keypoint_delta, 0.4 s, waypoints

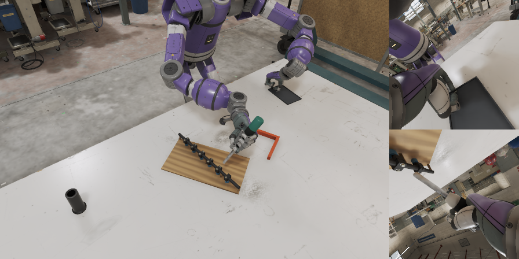R 131 632 586, -53 -26 -81, 73 34 -59, 0, tips 35 64 103, 20 38 68, 6 37 67, -10 35 60. L 418 833 1181, -1 100 2, 53 3 -85, 2, tips 17 -34 106, 18 -59 108, 7 -44 74, -10 -40 66. Base. Camera 1596, 0 69 72, 100 -1 0

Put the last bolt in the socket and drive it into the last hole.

R500499500500501500500501500t499501499i501508489m500508493r500510493 L502502497498501504502501497t500496499i501503499m500500498r500500497 B500500500
